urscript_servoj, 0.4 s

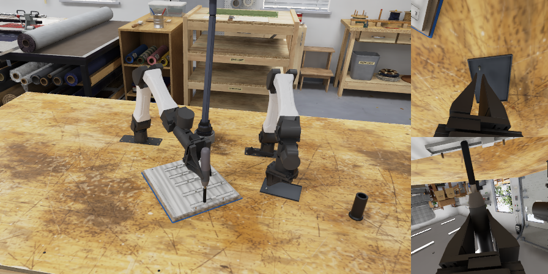R joints 43 20 108 -21 90 0, 470 82 139, 70 65 -29, -68 73 0, 31. L joints -9 9 114 57 90 51, 335 309 39, 0 0 -100, -86 51 0, 11. Camera 1373 222 798, -86 -14 -49, -17 99 2
servoj([0.7502, 0.3427, 1.8855, -0.3658, 1.5711, 0.0038]) # right
rq_move(150) # right
servoj([-0.1539, 0.1611, 1.9813, 0.9978, 1.5732, 0.8846]) # left
rq_move(216) # left

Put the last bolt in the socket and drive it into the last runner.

rq_move(165) # right
servoj([-0.1757, 0.1292, 2.0351, 0.9792, 1.5766, 1.1610]) # left
rq_move(206) # left
